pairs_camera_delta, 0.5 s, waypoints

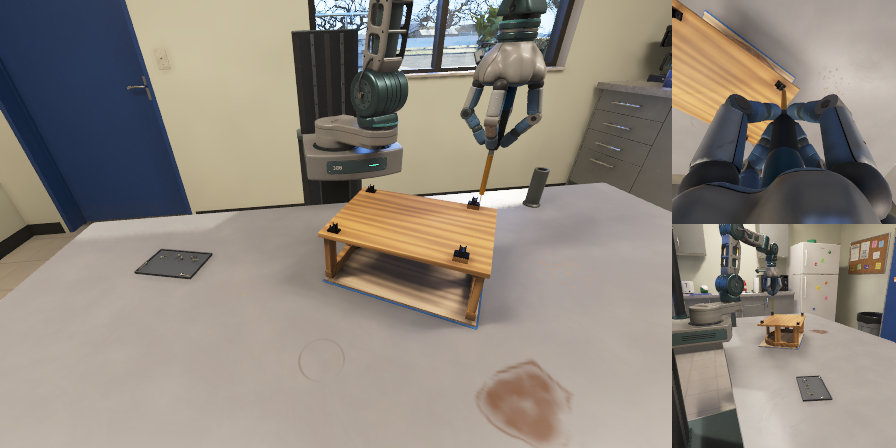R 303 -165 581, 4 87 50, 81 27 -53, 19, tips 0 -19 155, 19 0 155, 0 19 155, -19 0 155. Base. Camera 448, -4 -86 -51

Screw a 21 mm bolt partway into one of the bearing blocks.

position x=-1 y=+4 z=+3 rotation rx=+0.2 ry=+0.0 rz=+0.2 grip=-15 thumb thumb_x=+0 thumb_y=+21 thumb_z=-12 index index_x=-32 index_y=+0 index_z=-22 middle middle_x=+0 middle_y=-33 middle_z=-23 ring ring_x=+33 ring_y=+0 ring_z=-23 | base forward=+0 left=+0 turn_left=+0.0
